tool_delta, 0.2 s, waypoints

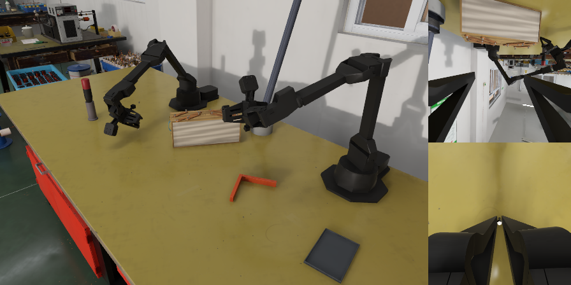R -339 628 1212, 28 83 48, 87 -1 -50, 6. L 66 426 955, -39 28 88, -91 -2 -41, 66. Camera 664, 0 50 86, 100 -1 0

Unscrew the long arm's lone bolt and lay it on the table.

R496500505500500500494 L500500500
